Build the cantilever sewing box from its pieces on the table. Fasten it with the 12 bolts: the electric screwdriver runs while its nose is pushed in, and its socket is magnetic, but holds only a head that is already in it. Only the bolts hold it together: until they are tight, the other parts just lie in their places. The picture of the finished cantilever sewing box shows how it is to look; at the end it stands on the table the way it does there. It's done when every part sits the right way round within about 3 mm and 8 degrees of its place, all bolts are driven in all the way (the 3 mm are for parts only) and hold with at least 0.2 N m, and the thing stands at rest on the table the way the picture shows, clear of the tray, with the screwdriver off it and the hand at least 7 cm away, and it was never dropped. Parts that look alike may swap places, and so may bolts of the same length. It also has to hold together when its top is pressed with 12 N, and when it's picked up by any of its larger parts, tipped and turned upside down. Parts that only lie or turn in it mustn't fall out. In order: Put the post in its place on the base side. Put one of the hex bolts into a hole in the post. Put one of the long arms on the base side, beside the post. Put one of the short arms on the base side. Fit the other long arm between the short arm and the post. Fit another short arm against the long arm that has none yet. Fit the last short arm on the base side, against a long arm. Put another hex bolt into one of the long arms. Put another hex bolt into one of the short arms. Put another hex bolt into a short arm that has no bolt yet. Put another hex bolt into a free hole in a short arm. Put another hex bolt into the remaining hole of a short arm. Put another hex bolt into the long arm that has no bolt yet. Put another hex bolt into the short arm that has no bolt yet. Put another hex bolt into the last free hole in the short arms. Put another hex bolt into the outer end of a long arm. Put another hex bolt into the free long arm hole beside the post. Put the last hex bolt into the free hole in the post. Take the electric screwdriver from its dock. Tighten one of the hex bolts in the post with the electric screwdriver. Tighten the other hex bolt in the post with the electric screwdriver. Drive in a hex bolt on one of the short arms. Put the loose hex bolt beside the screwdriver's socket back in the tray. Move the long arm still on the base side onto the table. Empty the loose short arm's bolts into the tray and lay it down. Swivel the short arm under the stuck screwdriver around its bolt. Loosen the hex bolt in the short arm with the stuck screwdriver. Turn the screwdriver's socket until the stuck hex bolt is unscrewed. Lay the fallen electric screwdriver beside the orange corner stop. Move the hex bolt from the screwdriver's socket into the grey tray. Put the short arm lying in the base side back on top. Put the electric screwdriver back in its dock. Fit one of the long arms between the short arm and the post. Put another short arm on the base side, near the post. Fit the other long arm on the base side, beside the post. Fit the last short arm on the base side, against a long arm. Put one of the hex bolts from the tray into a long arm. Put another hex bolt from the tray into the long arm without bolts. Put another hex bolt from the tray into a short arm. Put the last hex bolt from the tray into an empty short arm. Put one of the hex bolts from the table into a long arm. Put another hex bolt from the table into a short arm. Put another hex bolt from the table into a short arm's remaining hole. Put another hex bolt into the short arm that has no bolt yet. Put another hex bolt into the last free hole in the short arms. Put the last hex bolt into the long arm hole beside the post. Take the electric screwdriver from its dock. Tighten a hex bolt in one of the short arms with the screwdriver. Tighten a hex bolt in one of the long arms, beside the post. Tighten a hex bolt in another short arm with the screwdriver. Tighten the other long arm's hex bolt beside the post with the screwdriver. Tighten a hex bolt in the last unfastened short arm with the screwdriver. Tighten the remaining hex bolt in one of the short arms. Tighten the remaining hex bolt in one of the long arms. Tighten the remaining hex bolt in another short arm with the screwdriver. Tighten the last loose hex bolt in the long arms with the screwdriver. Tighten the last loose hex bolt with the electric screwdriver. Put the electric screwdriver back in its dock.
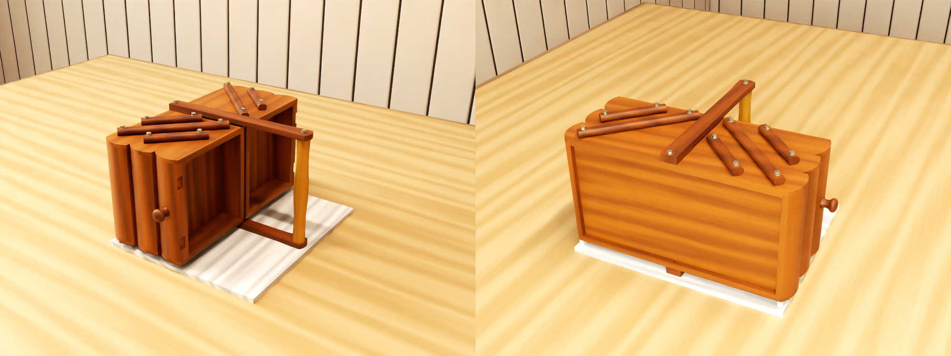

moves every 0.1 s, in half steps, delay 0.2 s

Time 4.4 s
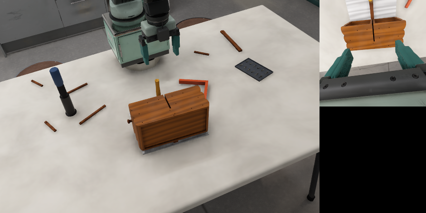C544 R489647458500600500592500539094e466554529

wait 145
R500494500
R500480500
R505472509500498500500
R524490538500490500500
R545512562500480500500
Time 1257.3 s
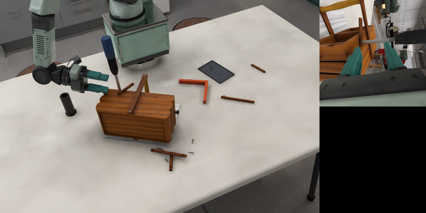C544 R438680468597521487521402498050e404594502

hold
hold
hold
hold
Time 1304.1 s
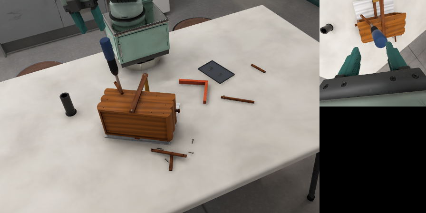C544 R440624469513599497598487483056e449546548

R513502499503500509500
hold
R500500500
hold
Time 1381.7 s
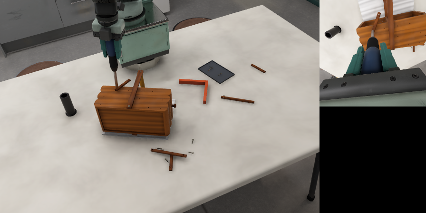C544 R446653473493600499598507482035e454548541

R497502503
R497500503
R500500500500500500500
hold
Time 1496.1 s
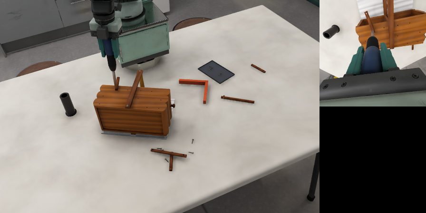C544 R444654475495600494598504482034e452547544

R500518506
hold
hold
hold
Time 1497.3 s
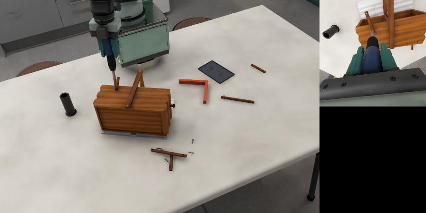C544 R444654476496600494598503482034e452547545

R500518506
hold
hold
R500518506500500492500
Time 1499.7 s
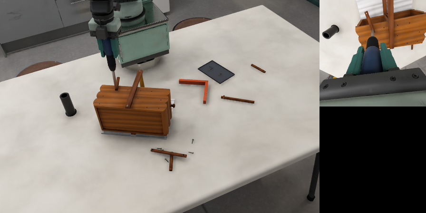C544 R444654476497600493598502482034e452547545

hold
R500518506500500492500
hold
hold
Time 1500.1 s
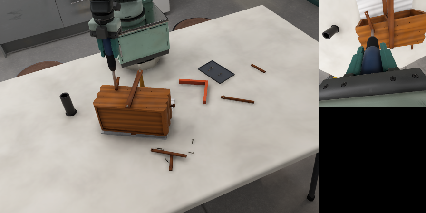C544 R444654476497600493598502482034e452547545

hold
hold
hold
R500518506500500492500
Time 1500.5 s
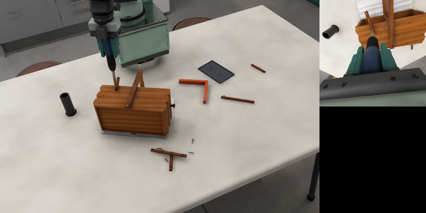C544 R444654476497600493598502482034e452547545

R500518506499500487500
R500518506498500486500
hold
hold
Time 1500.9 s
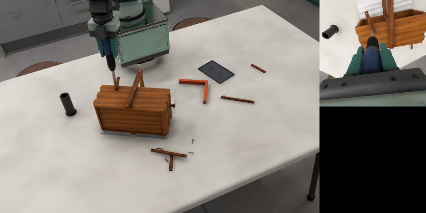C544 R443654476498600493598500482034e452546545

hold
hold
hold
hold
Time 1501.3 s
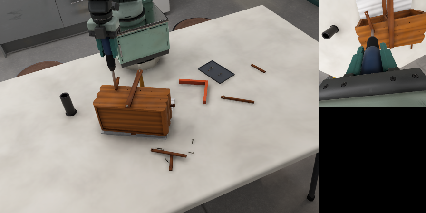C544 R443654476498600493598501482034e452546545

hold
hold
hold
R504518504499498487500
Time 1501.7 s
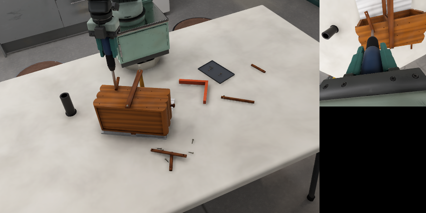C544 R443654476498600493598500482034e452546545

hold
hold
hold
hold
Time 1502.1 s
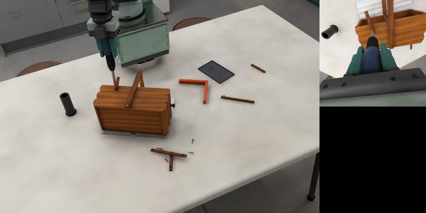C544 R443654476498600493598500483034e451546545

R504518504499500487500
hold
hold
hold
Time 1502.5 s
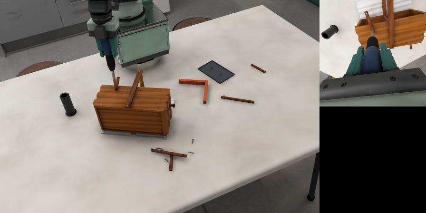C544 R443654476498600493598500482034e451546545

hold
hold
hold
hold
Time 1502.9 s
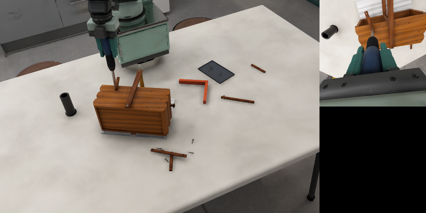C544 R443654476499600492598500482034e451546545

R503518503
hold
R504518504499500487500
hold
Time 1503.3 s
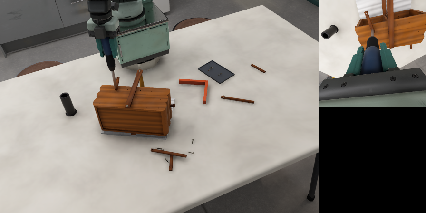C544 R443654476499600493598500483034e451547545

hold
hold
hold
hold
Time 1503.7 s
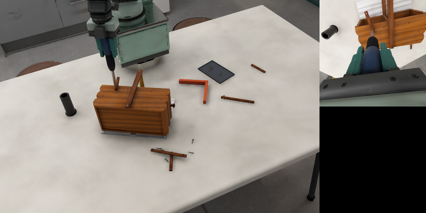C544 R443654476499600492598500482034e451546545

hold
R501518504500500486500
hold
hold
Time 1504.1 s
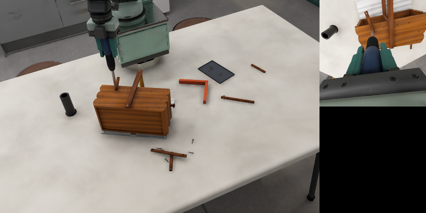C544 R443654476499600493598499482034e451546545

hold
hold
hold
hold
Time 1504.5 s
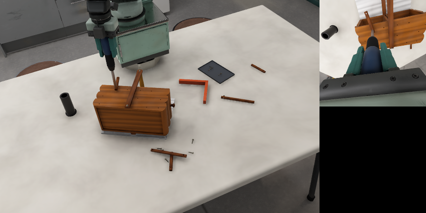C544 R443654476499600493598499482034e451546545

hold
hold
hold
hold
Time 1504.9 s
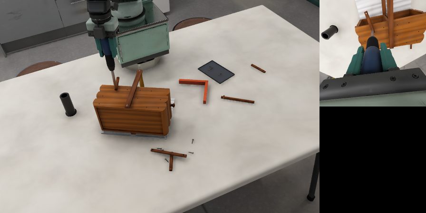C544 R443654476499600492598499482034e451546545

hold
hold
hold
hold
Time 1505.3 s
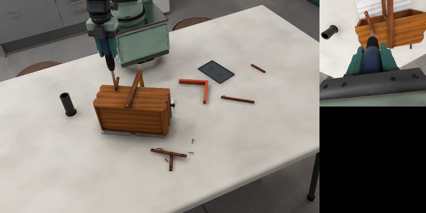C544 R443654476500600492598499482034e451546545

hold
hold
hold
R504520504502498484500
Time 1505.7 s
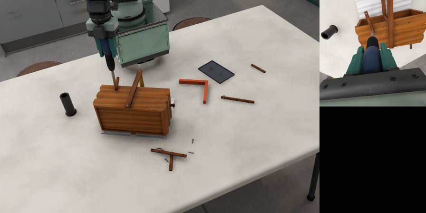C544 R443654476499600492598499482034e451546545

hold
R504518504502500487500
hold
hold
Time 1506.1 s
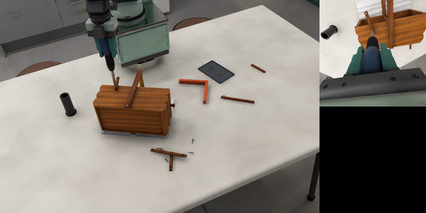C544 R443654476500600493598499483034e451546545

hold
hold
hold
hold
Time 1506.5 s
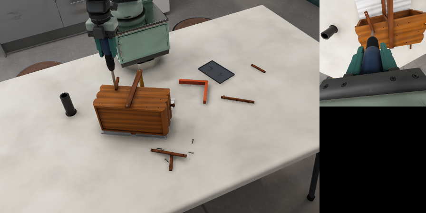C544 R442654476500600493598499483034e451546545

hold
hold
hold
hold
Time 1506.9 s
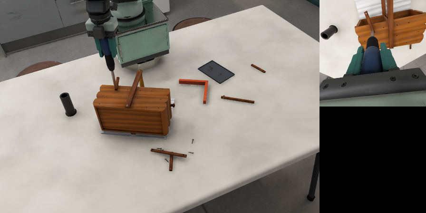C544 R442654476500600492598499483034e451546545

hold
hold
hold
hold
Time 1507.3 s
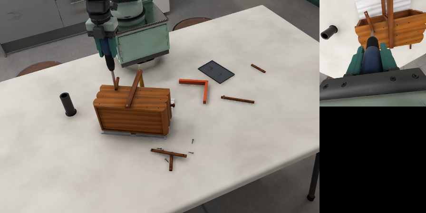C544 R443654476500600492598498483034e451546545

hold
hold
hold
hold
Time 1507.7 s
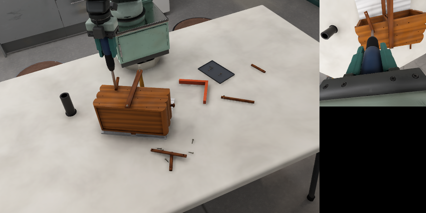C544 R443654476500600492598499483034e451546545

hold
hold
hold
R501520504
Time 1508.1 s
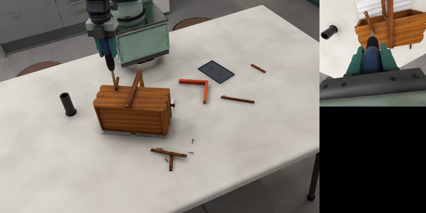C544 R443654476500600492598499483034e451546545

hold
hold
R504520504502500487500
hold
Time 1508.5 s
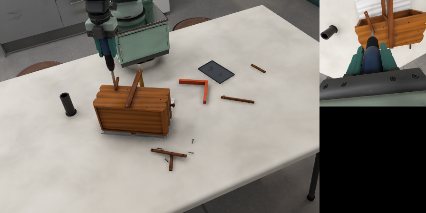C544 R442654476501600492598498483034e451546545

hold
hold
hold
hold
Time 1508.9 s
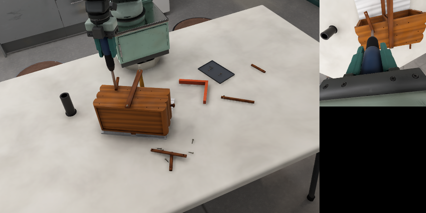C544 R442654476501600492598498482034e451546545

hold
hold
hold
hold
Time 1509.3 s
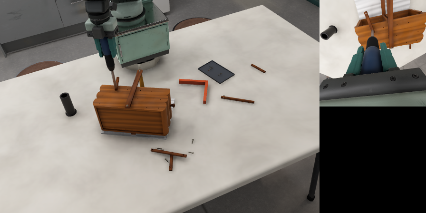C544 R442654476501600492598498482034e451546545

R503518503503498486500
hold
R504520504
hold
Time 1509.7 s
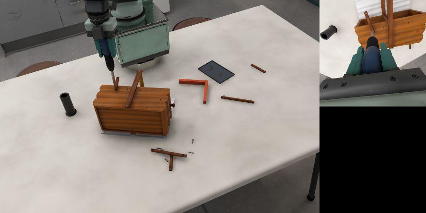C544 R442654476501600493598497483034e451547545

hold
hold
hold
hold
